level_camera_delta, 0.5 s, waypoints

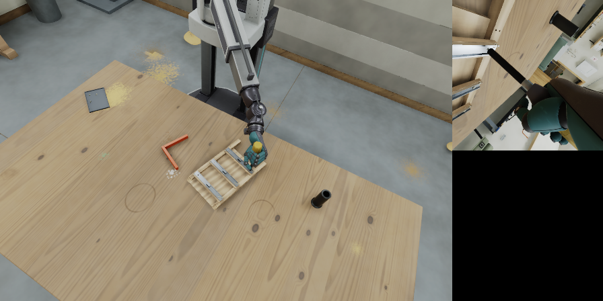R 133 800 443, -64 13 -76, 77 22 -60, 0, tips 36 64 102, 19 32 73, 5 29 74, -8 26 68, -20 28 67. Base. Camera 943, 6 84 54, 100 -7 0

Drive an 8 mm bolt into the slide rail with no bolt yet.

R500500500500500500500t499501499i501499493m500500500r500500493l502500485 B500500500
